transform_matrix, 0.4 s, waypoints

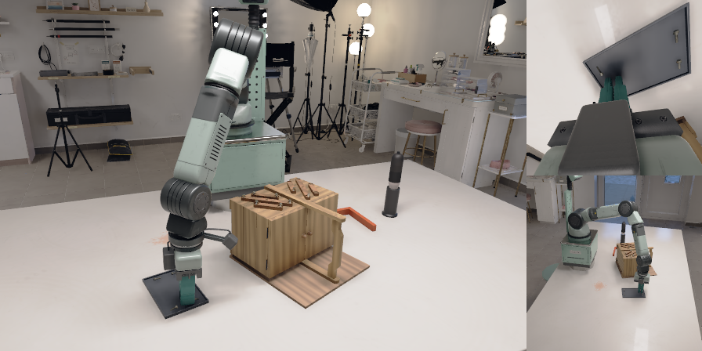R 465 -263 16, 0 -4 -100, -100 8 0, 7. Camera 1160 -374 549, -87 35 -35, 37 93 2
matrix: -0.083 -0.997 -0.002 0.465 -0.996 0.083 -0.043 -0.263 0.043 -0.001 -0.999 0.016; gripper: 0.007

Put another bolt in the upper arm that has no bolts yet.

matrix: -0.085 -0.996 -0.001 0.465 -0.995 0.085 -0.045 -0.262 0.045 -0.003 -0.999 0.018; gripper: 0.000
